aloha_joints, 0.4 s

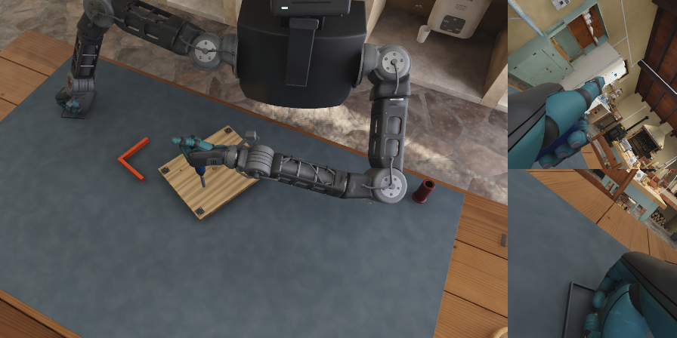R joints 44 114 -124 82 -142 19 -43, -42 -853 -1, -1 -3 -100, -29 -96 3, 3, tips 18 34 106, 18 61 107, 6 43 74, -10 40 66. L joints 54 9 -78 109 68 -12 80, 272 -290 343, -66 -75 5, -75 66 -4, 0, tips 65 -96 79, 22 -33 67, 5 -34 70, -11 -31 67. Torso joints 310. Base. Camera 896 -21 1172, -54 -6 -84, -12 99 0
[0.949, 0.155, -1.367, 1.904, 1.183, -0.202, 1.395, 0.00, 0.065, -0.096, 0.079, 0.022, -0.033, 0.067, 0.005, -0.034, 0.070, -0.011, -0.031, 0.067, 0.775, 1.993, -2.163, 1.440, -2.473, 0.327, -0.742, 0.03, 0.018, 0.034, 0.106, 0.018, 0.061, 0.107, 0.006, 0.043, 0.074, -0.010, 0.040, 0.066, 0.310, 0.000, 0.000, 0.000]

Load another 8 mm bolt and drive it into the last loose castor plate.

[0.952, 0.155, -1.365, 1.905, 1.181, -0.208, 1.397, 0.00, 0.064, -0.096, 0.079, 0.022, -0.035, 0.062, 0.005, -0.038, 0.065, -0.011, -0.033, 0.063, 0.786, 1.991, -2.171, 1.441, -2.484, 0.331, -0.733, 0.00, 0.017, 0.038, 0.106, 0.018, 0.057, 0.107, 0.006, 0.044, 0.074, -0.010, 0.040, 0.065, 0.310, 0.000, 0.000, 0.000]
